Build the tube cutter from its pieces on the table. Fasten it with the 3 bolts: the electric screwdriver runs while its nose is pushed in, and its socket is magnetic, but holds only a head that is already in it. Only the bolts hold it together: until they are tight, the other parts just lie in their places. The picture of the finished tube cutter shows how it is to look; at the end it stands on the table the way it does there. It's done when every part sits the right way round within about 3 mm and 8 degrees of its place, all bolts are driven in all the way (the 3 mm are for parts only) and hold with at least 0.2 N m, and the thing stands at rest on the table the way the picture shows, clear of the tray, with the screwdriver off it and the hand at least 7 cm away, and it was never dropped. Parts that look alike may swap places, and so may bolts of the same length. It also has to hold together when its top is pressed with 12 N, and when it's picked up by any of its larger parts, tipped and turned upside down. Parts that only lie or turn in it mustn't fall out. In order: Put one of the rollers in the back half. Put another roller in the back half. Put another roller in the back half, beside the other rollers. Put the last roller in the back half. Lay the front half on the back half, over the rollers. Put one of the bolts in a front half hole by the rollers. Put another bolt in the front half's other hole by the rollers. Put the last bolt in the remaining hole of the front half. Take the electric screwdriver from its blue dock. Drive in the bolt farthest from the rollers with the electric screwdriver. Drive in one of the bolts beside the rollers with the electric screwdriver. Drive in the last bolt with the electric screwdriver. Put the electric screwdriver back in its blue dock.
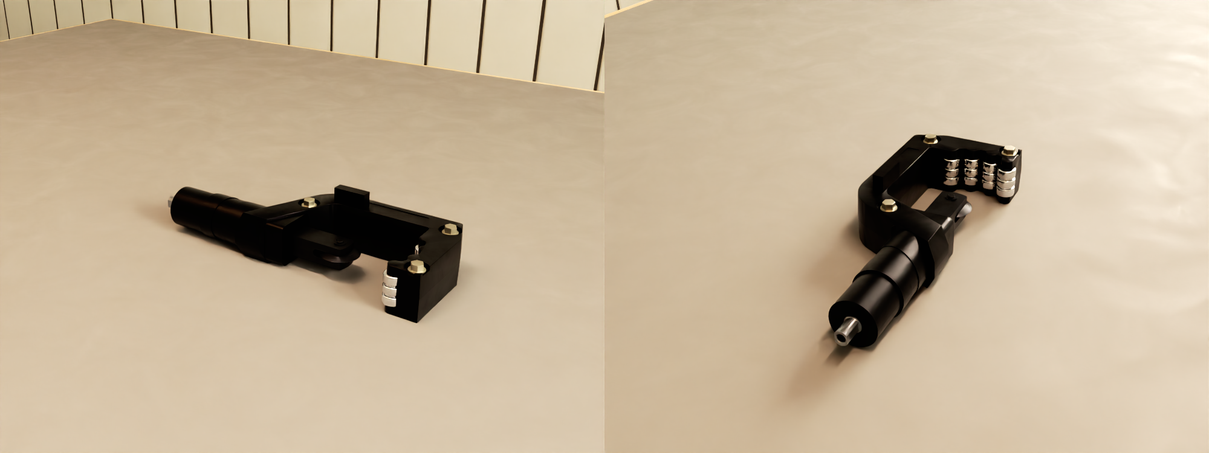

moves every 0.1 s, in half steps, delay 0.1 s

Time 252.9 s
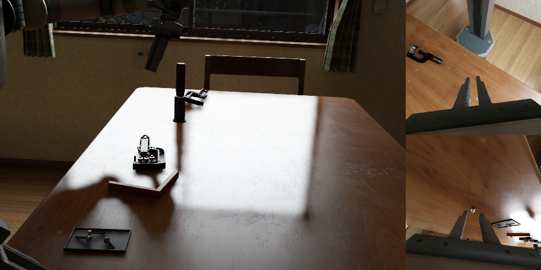C518 R450615403561570538447500585036e335533405 L459578655468592475438500578018e411527719

R500500500
R500504500
R502508499
R501510497500502500500
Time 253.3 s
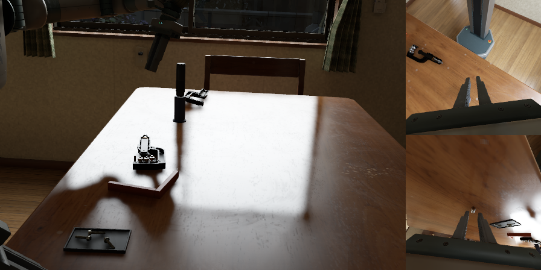C518 R451615403561570537448500585026e336533405 L459578655468592475438500578018e411527719

R502510499
R500510500
R499510503
R498510501
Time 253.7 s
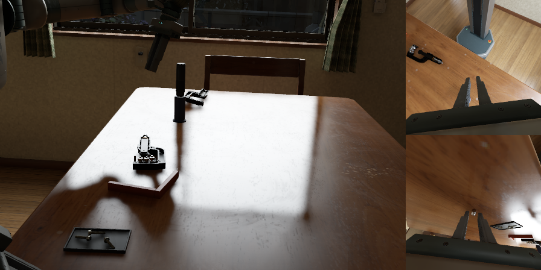C518 R451618403562570537449500586026e337534404 L459578655468592475438500578018e411527719

R498512501
R498512501
R498512501
R496510502
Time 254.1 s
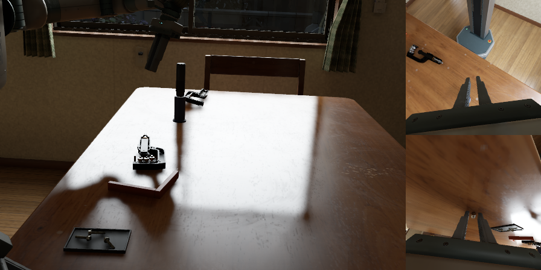C518 R451620403562570537449500586026e338534404 L459578655468592475438500578018e411527719

R498498501
hold
hold
hold
